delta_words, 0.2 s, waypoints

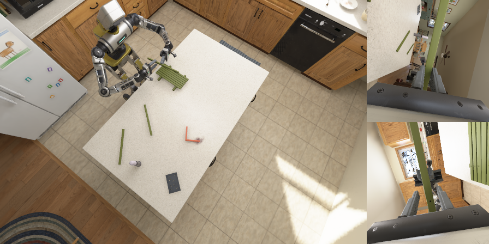R -206 1135 897, 67 1 75, 0 100 -1, 44. L -151 1137 896, -29 0 -96, 1 -100 0, 17. Base. Camera 1364, 3 95 30, 100 -4 0

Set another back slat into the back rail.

R left 9 up 1 near 21 L up 1 tipaway 0 close 17 B500500500
